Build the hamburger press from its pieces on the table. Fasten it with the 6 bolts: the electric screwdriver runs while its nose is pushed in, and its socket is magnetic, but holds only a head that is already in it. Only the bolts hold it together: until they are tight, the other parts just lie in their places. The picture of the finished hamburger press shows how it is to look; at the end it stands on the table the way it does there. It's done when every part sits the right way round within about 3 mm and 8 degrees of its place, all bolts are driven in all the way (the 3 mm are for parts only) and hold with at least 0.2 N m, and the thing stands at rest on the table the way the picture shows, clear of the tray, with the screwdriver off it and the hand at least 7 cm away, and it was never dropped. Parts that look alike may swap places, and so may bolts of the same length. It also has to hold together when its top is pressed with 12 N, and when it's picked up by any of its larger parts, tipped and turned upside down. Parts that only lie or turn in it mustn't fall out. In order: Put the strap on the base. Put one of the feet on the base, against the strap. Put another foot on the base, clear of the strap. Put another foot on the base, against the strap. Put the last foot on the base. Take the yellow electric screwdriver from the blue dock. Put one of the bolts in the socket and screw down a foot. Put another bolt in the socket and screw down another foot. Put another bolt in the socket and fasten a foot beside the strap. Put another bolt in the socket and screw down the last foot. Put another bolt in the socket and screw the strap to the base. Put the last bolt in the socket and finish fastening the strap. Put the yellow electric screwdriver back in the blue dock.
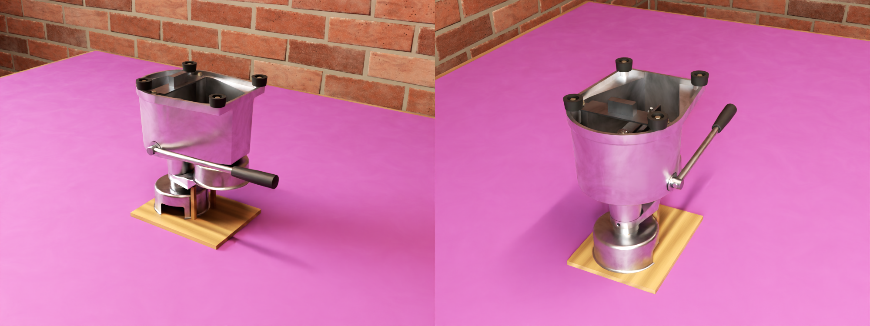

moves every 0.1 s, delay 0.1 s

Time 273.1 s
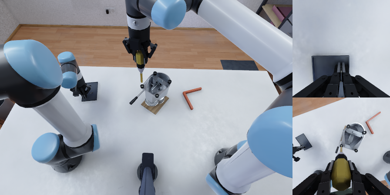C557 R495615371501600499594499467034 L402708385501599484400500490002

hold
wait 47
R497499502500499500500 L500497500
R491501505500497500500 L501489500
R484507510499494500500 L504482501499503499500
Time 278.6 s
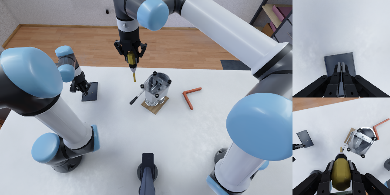C557 R483626379501600498598498483034 L409699385511597478403515518002

R477535513500491501500 L539491502495540472500
R481530512500492501500 L542490502497540468500
R487522508501494500500 L544489501499539466500
R493512504501496500500 L545490501501536464500
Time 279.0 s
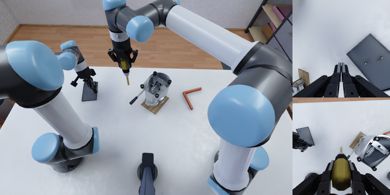C557 R475639384501600498600498494034 L427694386532586460443551565002

R497504502 L546490500503535462500
L547491500505533460500
L548491500508530459500
L548493500509526457500
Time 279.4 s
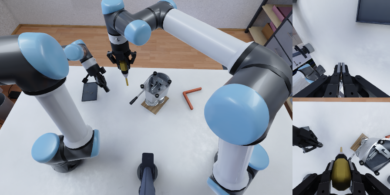C557 R474641384501600499600499496034 L447690385551566445513557581002

L547494500511523456500
R500499500 L544495501512519458500
L539496502512513462500
L531498502510508470500
